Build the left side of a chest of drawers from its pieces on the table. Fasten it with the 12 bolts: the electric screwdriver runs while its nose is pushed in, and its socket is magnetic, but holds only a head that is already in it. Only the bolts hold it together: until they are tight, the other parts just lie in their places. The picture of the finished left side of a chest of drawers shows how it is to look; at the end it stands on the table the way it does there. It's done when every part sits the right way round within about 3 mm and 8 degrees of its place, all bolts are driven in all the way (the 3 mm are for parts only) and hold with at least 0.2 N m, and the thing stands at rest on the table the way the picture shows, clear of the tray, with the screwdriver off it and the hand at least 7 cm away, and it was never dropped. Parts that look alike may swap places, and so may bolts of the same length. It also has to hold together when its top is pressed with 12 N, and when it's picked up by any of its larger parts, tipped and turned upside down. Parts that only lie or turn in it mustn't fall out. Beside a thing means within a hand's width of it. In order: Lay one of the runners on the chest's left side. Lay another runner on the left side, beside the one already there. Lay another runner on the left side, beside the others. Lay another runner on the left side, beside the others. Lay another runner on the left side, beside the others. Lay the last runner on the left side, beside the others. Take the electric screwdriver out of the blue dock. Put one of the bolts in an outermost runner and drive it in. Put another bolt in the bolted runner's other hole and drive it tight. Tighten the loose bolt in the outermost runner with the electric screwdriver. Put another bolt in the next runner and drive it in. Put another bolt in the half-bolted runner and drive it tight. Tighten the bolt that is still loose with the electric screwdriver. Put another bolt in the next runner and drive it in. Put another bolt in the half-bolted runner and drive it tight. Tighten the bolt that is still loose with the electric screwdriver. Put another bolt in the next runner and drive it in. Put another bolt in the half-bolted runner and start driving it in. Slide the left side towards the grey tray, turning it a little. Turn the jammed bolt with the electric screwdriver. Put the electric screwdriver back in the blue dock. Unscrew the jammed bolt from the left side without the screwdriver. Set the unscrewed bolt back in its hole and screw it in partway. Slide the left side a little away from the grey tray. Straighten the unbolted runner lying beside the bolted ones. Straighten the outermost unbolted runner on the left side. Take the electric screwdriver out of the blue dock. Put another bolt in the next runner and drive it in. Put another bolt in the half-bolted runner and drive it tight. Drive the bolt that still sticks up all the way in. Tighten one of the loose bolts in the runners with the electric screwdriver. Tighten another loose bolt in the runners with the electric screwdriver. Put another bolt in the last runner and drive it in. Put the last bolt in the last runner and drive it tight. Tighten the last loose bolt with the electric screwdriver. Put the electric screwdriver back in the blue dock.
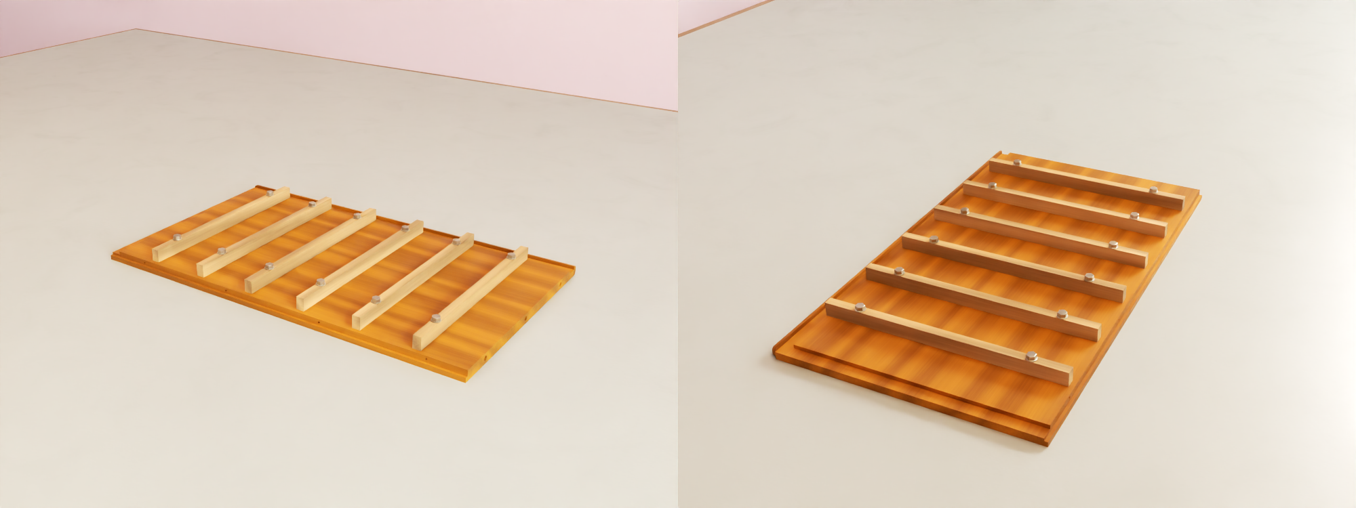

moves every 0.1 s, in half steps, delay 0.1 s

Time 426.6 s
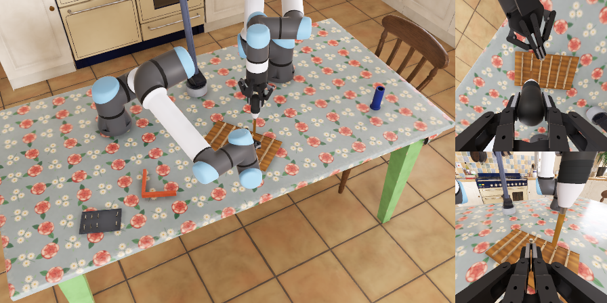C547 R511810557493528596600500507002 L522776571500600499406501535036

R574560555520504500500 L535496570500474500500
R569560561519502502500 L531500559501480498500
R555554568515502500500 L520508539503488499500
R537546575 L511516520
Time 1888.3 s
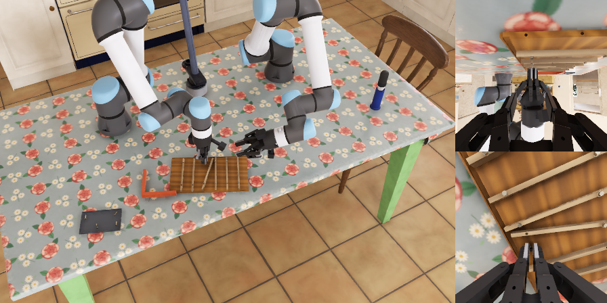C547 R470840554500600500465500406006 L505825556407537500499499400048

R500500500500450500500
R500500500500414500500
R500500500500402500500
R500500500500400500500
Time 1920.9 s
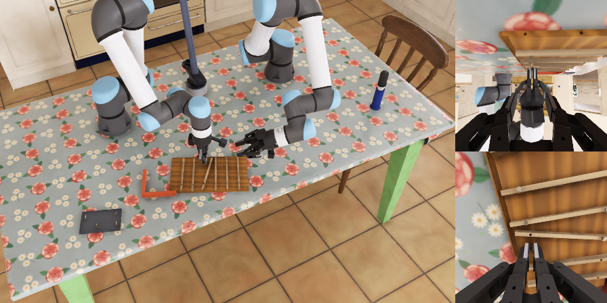C547 R471840555500600499494499400006 L505825556407537500499499400048

R500500500500400500500
R500500500500400500500
R500500500500402500500
R500500500500400500500
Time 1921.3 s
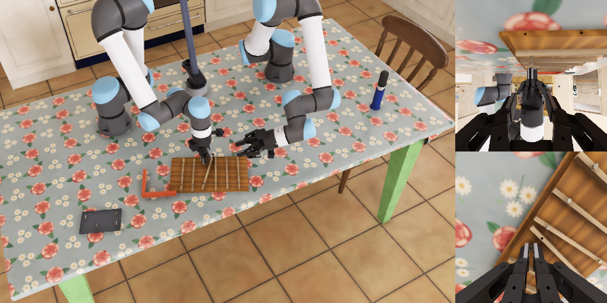C547 R471840555501600499564499423006 L505825556407537500499499400048

R500500500500400500500
R500500500500400500500
R500500500500400500500
R500500500500400500500
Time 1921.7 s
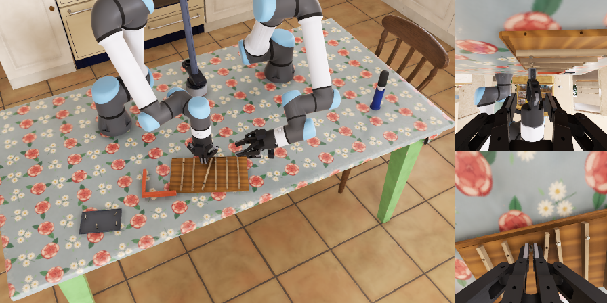C547 R471840555501600500599499489006 L505825556407537500499499400048

R500500500500402500500
R500500500500402500500
R500500500498400499500
R500500500498400499500
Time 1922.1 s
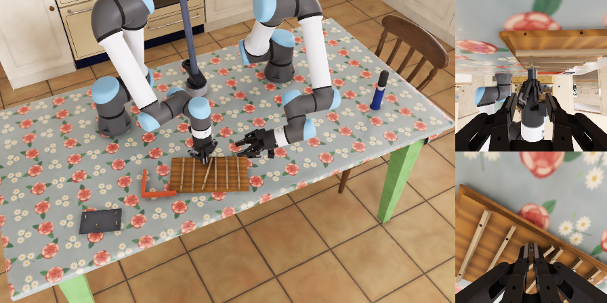C547 R471840555501600500580500560006 L505825556407537500499499400048

R500500500500400500500
R500500500500400500500
R500500500500400500500
R500500500500400500500
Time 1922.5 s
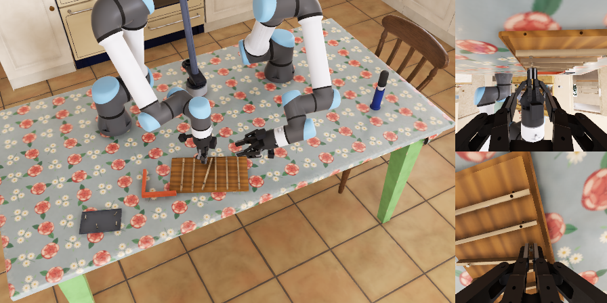C547 R471840555501600500516500599006 L505825556407537500499499400048

R500500500500402500500
R500500500500402500500
R500502500500400500500
R500502500500400500500
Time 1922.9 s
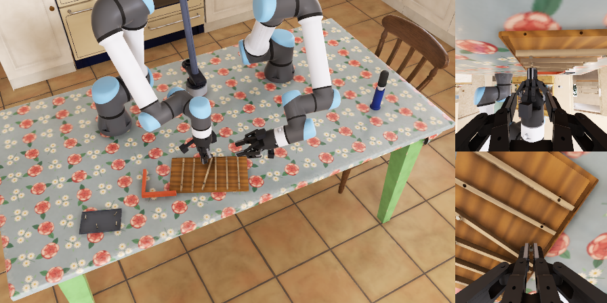C547 R471840555500600500444500583006 L505825556407537500499499400048

R500502500500400500500
R500502500500402500500
R500502500500400500500
R500502500500404500500
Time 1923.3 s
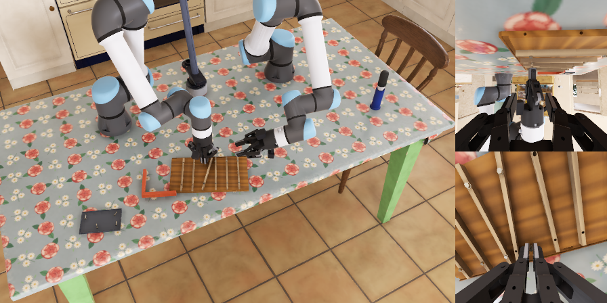C547 R470840555500600500402500521006 L505825556407537500499499400048

R500502500501438498500
hold
R500502500500498500500
hold
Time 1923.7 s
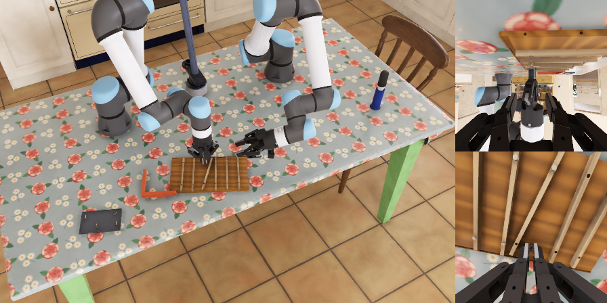C547 R470840555501600500403501475006 L505825556407537500499499400048

R500502500500500500500
R500502500500500500514
R500502500500502500506
R500500500
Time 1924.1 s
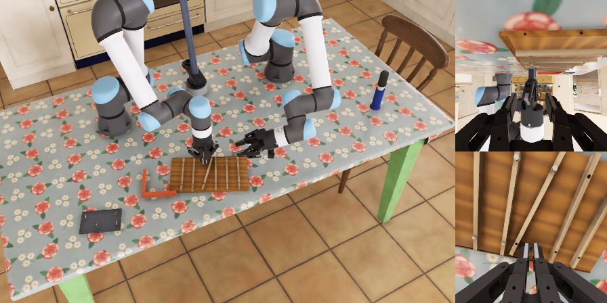C547 R470840555500600500403500474006 L505825556407537500499499400048

hold
hold
hold
hold
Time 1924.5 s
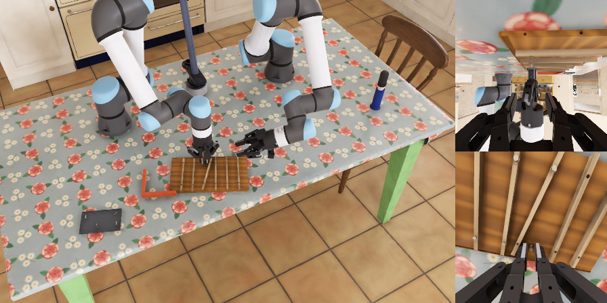C547 R470840555500600499403500475012 L505825556407537500499499400048

R500502500500528500500
R500502500500572500500
R501500498500600500500
R501500498500606500500
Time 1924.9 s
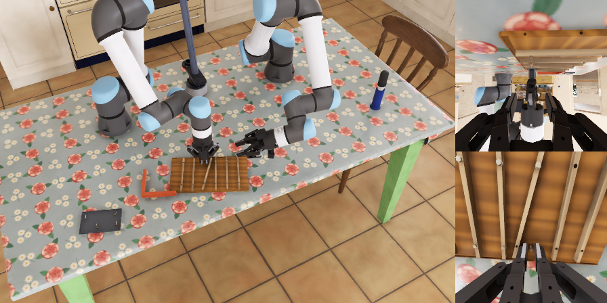C547 R470840555500600500400500501012 L505825556407537500499499400048

R500500500500606500500
R500500500500608500500
R500500500500606500500
R500500500500606500500
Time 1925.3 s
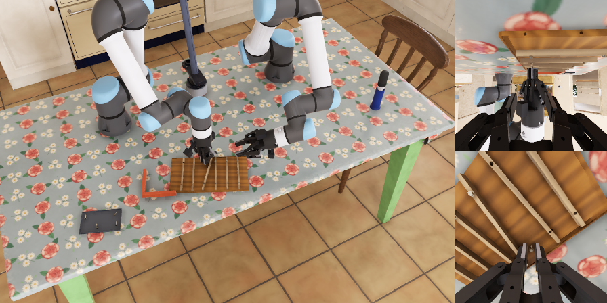C547 R471840555501600500432501573012 L505825556407537500499499400048

R500500500500608500500
R500500500500608500500
R500500500500608500500
R500500500500606500500
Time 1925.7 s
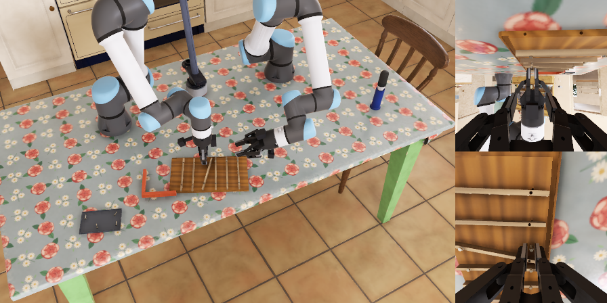C547 R471840555501600499507501600012 L505825556407537500499499400048

R500498500500606500500
R500498500500608500500
R500500500500608500500
R500502500500606500500
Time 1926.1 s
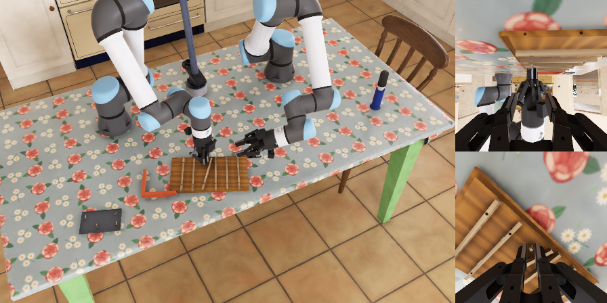C547 R471840555500600499578500563012 L505825556407537500499499400048

R500500500500606500500
R500500500500606500500
R500500500500608500500
R500500500500608500500
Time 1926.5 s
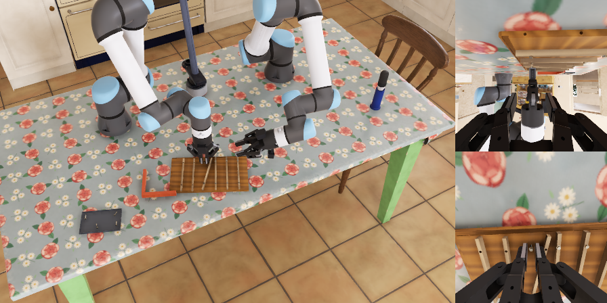C547 R471840555500600499599500487012 L505825556407537500499499400048

R500500500498608499500
R500500500498606499500
R500500500500608500500
R500500500500608500500
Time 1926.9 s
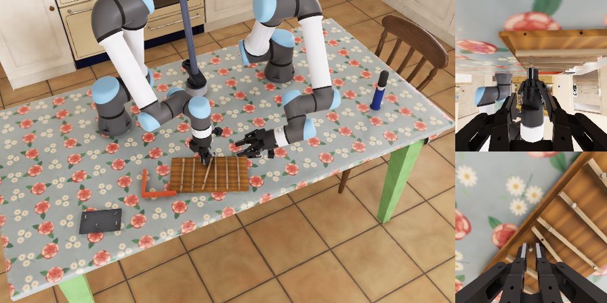C547 R471840555500600499558499419012 L505825556407537500499499400048

R500500500500606500500
R500500500500606500500
R500500500500578500500
R500500500500536500500
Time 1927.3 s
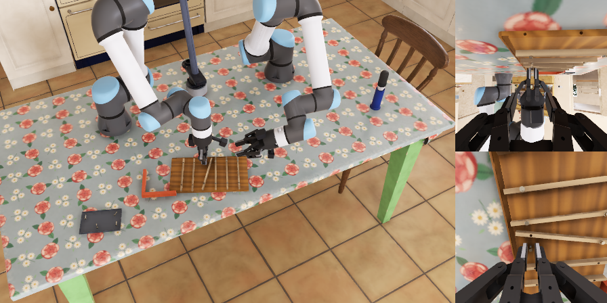C547 R471840555500600499480499402012 L505825556407537500499499400048

hold
hold
hold
hold
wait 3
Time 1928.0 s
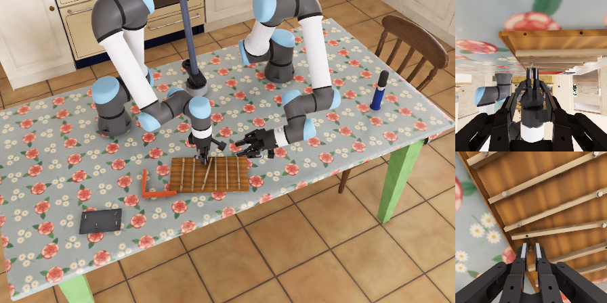C547 R471840555500600499465500406012 L505825556407537500499499400048

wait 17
R500500500500500500488
hold
hold
hold
